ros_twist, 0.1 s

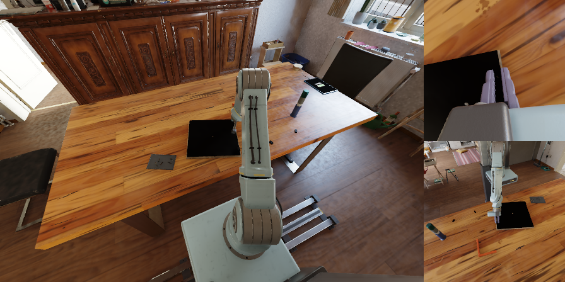R 652 -273 58, 55 -20 -81, -34 -94 0, 11. Base. Camera 10 155 745, 59 -25 -77, -39 -92 0

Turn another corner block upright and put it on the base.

twist: {linear: {x: 0.004, y: 0.002, z: -0.062}, angular: {x: 0.00, y: 0.00, z: 0.00}}
gripper: {position: 0.000}
cmd_vel: {linear: {x: 0.000, y: 0.000}, angular: {z: 0.00}}
